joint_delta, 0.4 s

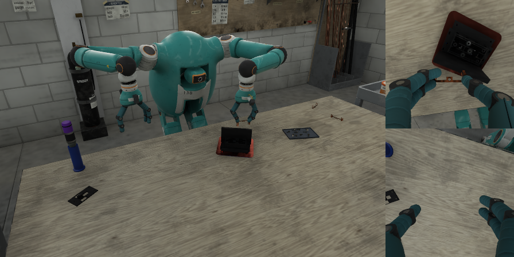R joints 79 99 -51 109 102 -89 -76, 440 -403 184, 0 0 -100, -31 95 0, 99, tips 0 -59 145, 12 58 147, -12 58 147. L joints 103 45 -70 91 -89 94 -37, 511 73 128, -5 2 -100, -26 -96 -1, 38, tips 0 29 145, 12 -22 145, -12 -31 147. Torso joints 417. Base. Camera 1410 -564 664, -81 35 -47, 41 91 -3

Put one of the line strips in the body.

R500500500500501501500501t500500500i500500500m500500500 L516411485388489502256485t500493498i500500500m500507498
